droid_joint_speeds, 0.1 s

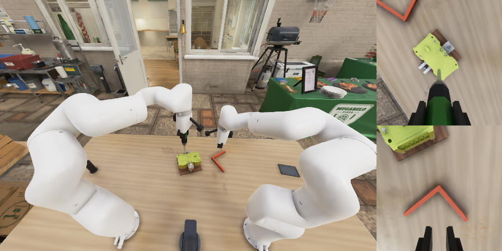R joints -15 -2 34 127 1 54 -64, 477 -180 177, 0 0 -100, 99 -12 0, 17. L joints 22 -5 16 108 1 77 -78, 424 51 316, 1 1 -100, -91 41 -1, 32. Camera -76 4 816, 75 4 -66, 5 -100 0

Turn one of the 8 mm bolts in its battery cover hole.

[0.24, 0.08, 0.22, 0.01, -0.07, -0.08, 0.89, 0.81, -0.21, 0.00, -0.25, -0.07, -0.02, 0.07, -0.45, 0.76]
